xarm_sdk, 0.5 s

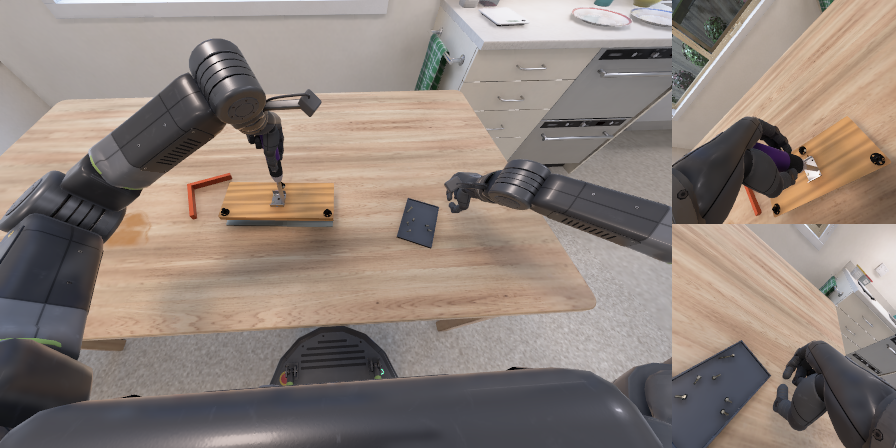R 469 -346 57, 0 1 -100, 99 -11 0, 1, tips 18 35 107, 18 59 107, 6 43 74, -10 40 66, -22 39 59. L 506 106 203, -8 7 -99, -100 3 8, 23, tips 16 -27 124, 23 -63 124, 5 -65 124, -10 -40 62, -22 -41 52. Base. Head -3 53. Camera 107 -6 557, 53 -3 -85, -6 -100 0
right.set_servo_cartesian([468.6, -345.6, 56.6, -180.0, -0.3, 83.6])
right.set_gripper_position(10)
right.move_thumb(17.7, 34.9, 106.7)
right.move_index(18.2, 59.1, 107.5)
right.move_middle(6.2, 43.1, 74.1)
right.move_ring(-10.0, 40.5, 65.6)
right.move_little(-21.6, 38.7, 59.3)
left.set_servo_cartesian([506.0, 106.3, 203.2, 175.3, 3.8, -92.0])
left.set_gripper_position(200)
left.move_thumb(16.0, -26.7, 123.7)
left.move_index(22.8, -63.2, 123.7)
left.move_middle(5.5, -65.4, 123.5)
left.move_ring(-10.0, -40.0, 62.0)
left.move_little(-21.5, -40.5, 52.2)
base.move(0.0, 0.0, 0.0)
head.move(-3.4, 52.8)

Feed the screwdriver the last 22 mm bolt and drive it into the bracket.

right.set_servo_cartesian([469.0, -345.7, 56.3, -180.0, -0.3, 83.6])
right.set_gripper_position(5)
right.move_thumb(17.7, 35.0, 106.7)
right.move_index(18.2, 58.7, 108.1)
right.move_middle(6.1, 43.0, 74.2)
right.move_ring(-10.0, 40.6, 65.4)
right.move_little(-21.5, 38.6, 59.3)
left.set_servo_cartesian([506.8, 114.7, 202.4, 175.5, 1.1, -92.0])
left.set_gripper_position(70)
left.move_thumb(16.0, -49.7, 115.7)
left.move_index(21.9, -56.7, 121.7)
left.move_middle(5.4, -57.5, 120.6)
left.move_ring(-10.1, -41.0, 57.6)
left.move_little(-21.5, -41.5, 51.3)
